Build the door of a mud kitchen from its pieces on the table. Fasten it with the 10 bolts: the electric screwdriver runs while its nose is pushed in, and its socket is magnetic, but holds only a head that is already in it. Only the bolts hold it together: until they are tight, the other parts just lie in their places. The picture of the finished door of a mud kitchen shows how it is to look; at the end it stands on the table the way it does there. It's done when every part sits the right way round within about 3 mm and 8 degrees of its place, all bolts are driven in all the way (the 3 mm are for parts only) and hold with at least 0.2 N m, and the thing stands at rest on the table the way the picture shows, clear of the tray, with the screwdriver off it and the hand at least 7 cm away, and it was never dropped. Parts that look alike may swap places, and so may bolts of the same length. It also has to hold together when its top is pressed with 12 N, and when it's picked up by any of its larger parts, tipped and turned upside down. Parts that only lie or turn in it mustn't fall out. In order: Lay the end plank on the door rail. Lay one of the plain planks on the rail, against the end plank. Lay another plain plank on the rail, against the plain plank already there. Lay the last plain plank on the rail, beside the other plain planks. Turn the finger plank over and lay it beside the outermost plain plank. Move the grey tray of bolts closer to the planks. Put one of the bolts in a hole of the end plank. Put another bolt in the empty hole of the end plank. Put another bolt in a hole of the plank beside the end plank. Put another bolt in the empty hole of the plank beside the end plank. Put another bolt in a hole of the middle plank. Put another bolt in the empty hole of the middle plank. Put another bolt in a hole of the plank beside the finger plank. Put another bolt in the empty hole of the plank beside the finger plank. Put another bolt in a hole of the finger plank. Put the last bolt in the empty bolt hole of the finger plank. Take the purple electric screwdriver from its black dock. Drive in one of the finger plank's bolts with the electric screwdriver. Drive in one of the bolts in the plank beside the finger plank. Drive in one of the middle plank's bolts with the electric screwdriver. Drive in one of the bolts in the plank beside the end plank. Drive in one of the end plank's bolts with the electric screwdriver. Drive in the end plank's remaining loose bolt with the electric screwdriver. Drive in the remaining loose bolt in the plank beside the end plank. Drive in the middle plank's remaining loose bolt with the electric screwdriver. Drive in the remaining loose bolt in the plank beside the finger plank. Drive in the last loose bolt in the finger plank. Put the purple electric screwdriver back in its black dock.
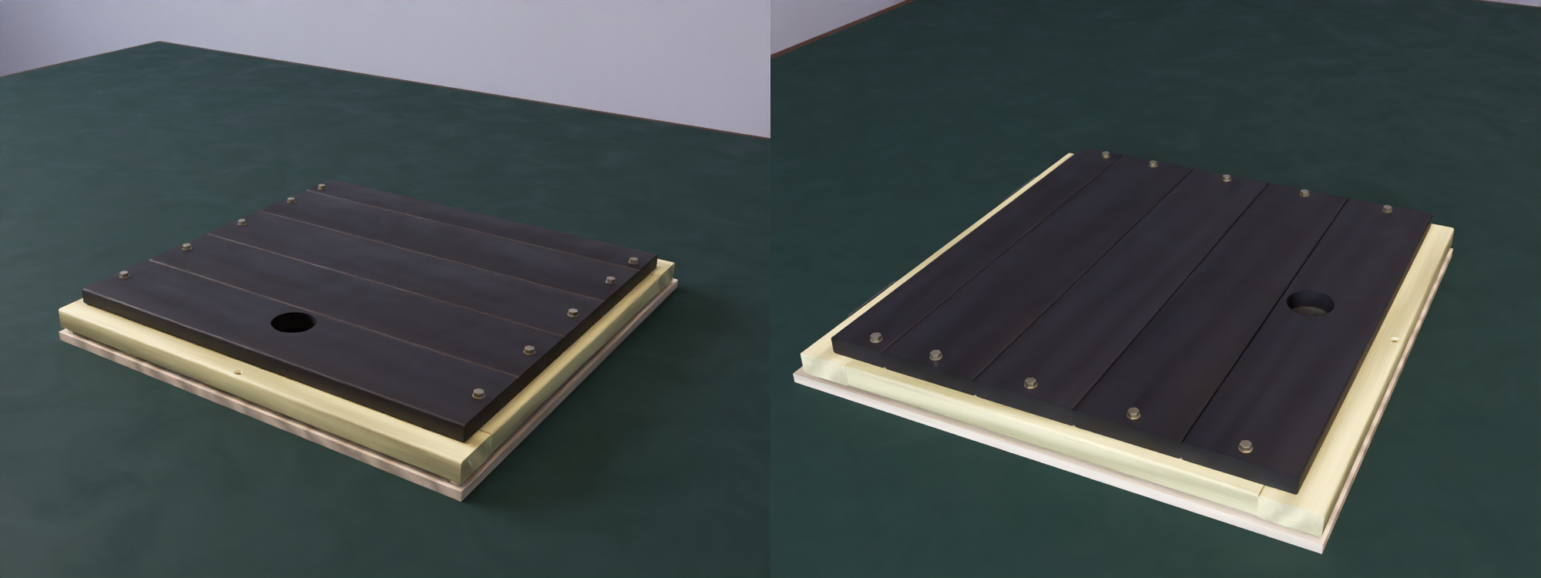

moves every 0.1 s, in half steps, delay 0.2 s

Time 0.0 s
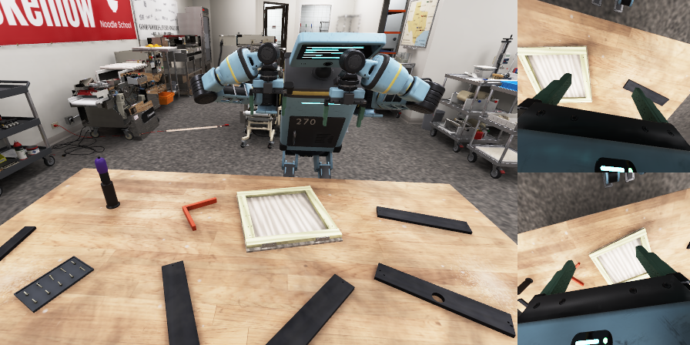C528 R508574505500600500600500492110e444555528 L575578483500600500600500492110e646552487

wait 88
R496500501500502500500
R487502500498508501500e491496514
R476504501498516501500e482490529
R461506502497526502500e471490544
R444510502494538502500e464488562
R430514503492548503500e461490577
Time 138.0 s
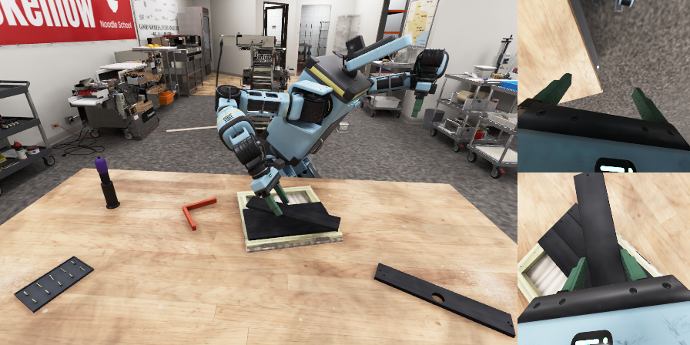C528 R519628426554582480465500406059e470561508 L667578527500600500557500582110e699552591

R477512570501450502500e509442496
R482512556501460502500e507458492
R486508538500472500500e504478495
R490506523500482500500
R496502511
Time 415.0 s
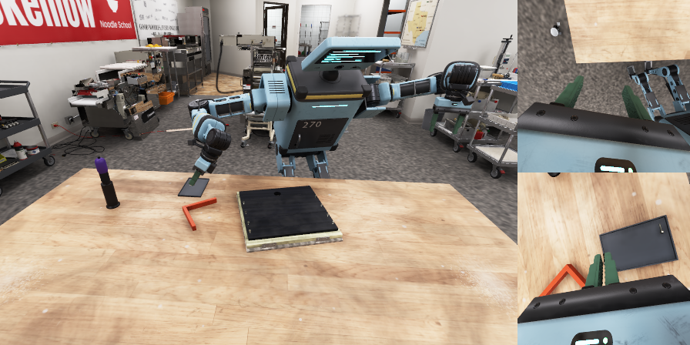C528 R435636478450587497511509599006e433584551 L685590503500600500406500534071e718553570

R590492477499496436500
R590494477498496434500
R590494477498496434500
R587498479497496437500
R581502481497498440500e500490493
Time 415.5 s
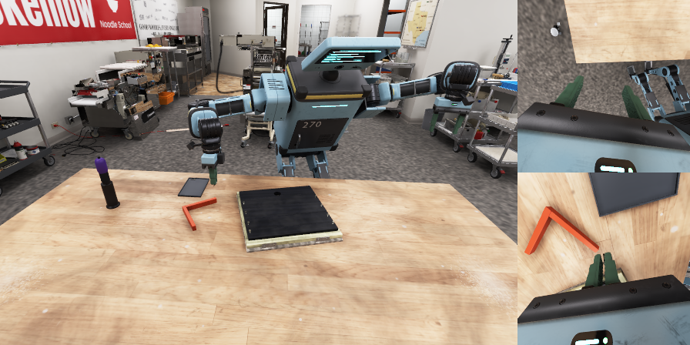C528 R459633472507600496511503599006e433584548 L685590503500600500406500534071e718553570

R568510484497498447500
R555518486499498458500
R538520491498500471500
R522522496500500483500
R509520498498500491500
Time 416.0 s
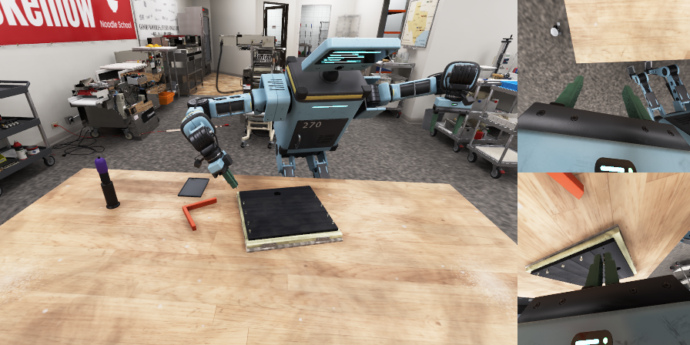C528 R479634468555584495508500600006e434580545 L685590503500600500406500534071e718553570

R502516499
R500512500
hold
hold
hold
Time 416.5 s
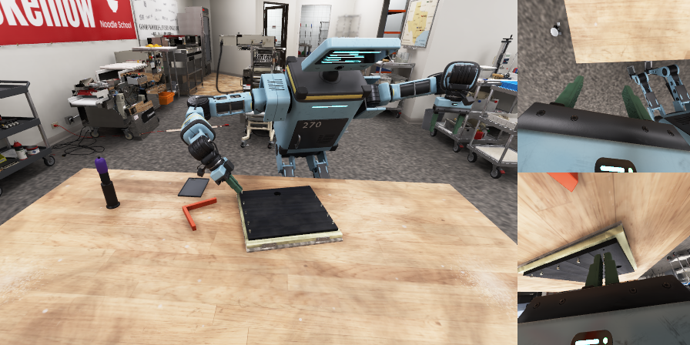C528 R482638467562579495508500600006e434579544 L685590503500600500406500534071e718553570

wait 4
R501502502
R500504503
R500506503
R501508502
R501508502
R500506500
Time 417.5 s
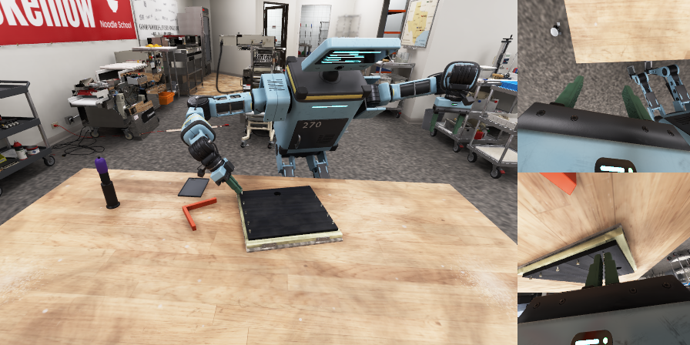C528 R482639467562579495508500600006e434579544 L685590503500600500406500534071e718553570

R500506500
R500508500
R500500500
hold
hold
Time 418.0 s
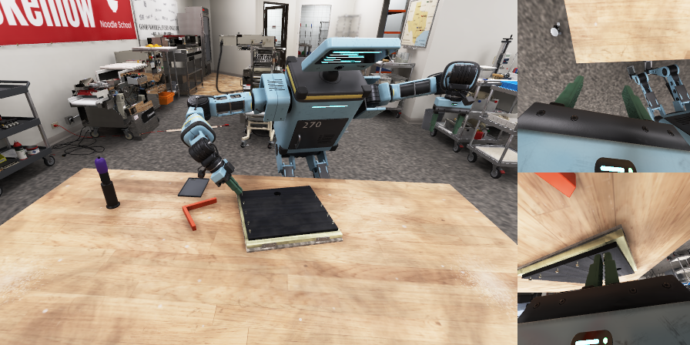C528 R483640467562578494508501600006e434579544 L685590503500600500406500534071e718553570

hold
hold
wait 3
R502500499
R502502499
R500504500
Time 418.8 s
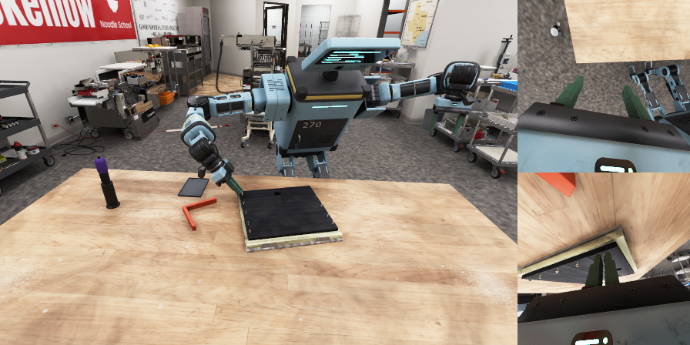C528 R483640467561579495508500600006e434579544 L685590503500600500406500534071e718553570

R500506500
R500510500
R500500500
hold
hold
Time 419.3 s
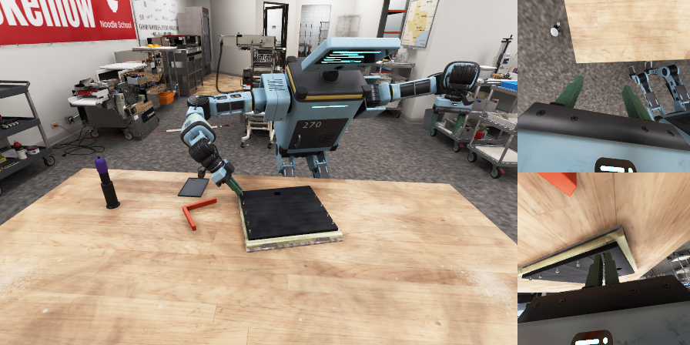C528 R483640467562578494508501600006e434578543 L685590503500600500406500534071e718553570

hold
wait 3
R498500501
R497502500
R497502500
R497506500
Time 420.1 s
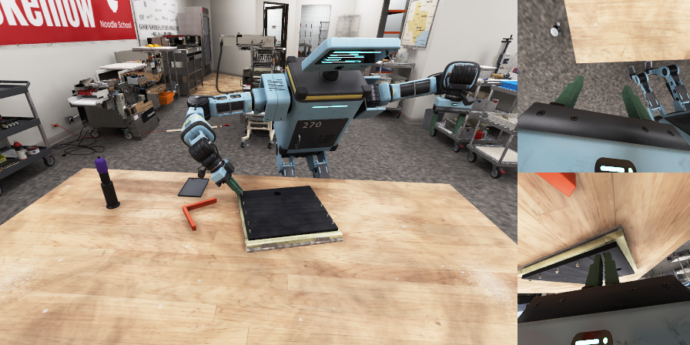C528 R483640467561579495508500600006e434579544 L685590503500600500406500534071e718553570

R498508501
R500500500
hold
hold
hold
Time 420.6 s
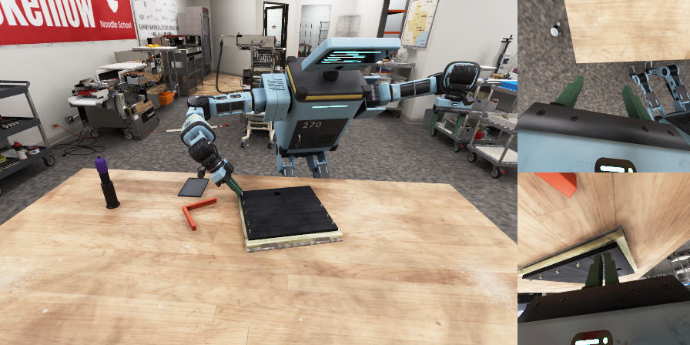C528 R482640467562579495508500600006e434579544 L685590503500600500406500534071e718553570

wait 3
R498500501
hold
R498502501
R500504500
R500506500
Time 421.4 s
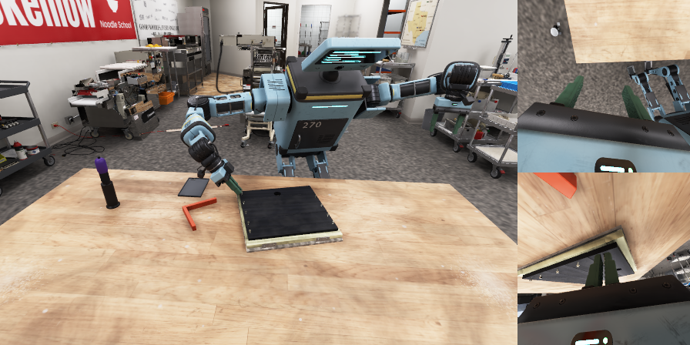C528 R482640467561579495508500600006e434579544 L685590503500600500406500534071e718553570

R500500500
hold
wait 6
R503500500
R504500499
R504500499
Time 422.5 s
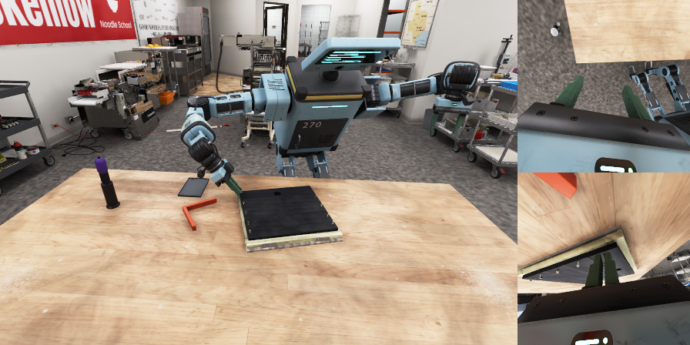C528 R482640467561579495508500600006e434579544 L685590503500600500406500534071e718553570

R503502500
R500504500
R500506500
R500510500
R500500500
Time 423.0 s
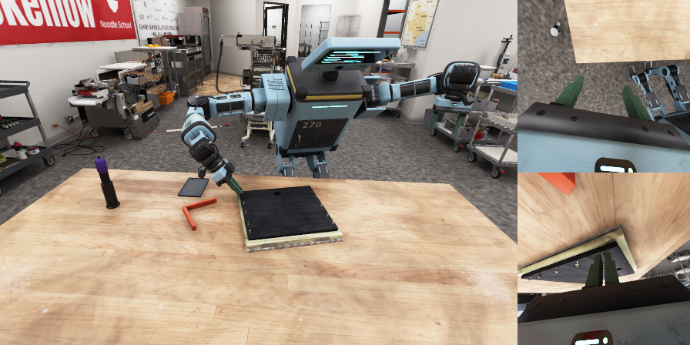C528 R483640467562579495508500600006e434579544 L685590503500600500406500534071e718553570

hold
hold
hold
hold
hold
